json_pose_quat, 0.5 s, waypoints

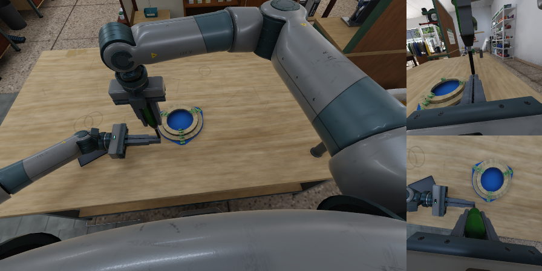R 465 123 212, 3 1 -100, 0 -100 -1, 34. L 469 133 85, 0 -99 -13, -100 0 1, 2. Camera 122 -5 680, 50 -6 -86, -11 -99 0
{"right": {"position": [0.465, 0.123, 0.212], "rotation": [0.004, -1.000, 0.000, -0.014], "gripper": 0.034}, "left": {"position": [0.469, 0.133, 0.085], "rotation": [0.468, 0.533, -0.530, 0.465], "gripper": 0.002}}

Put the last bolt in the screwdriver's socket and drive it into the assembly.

{"right": {"position": [0.465, 0.122, 0.213], "rotation": [0.004, -1.000, 0.000, -0.012], "gripper": 0.024}, "left": {"position": [0.469, 0.133, 0.087], "rotation": [0.470, 0.531, -0.528, 0.467], "gripper": 0.000}}
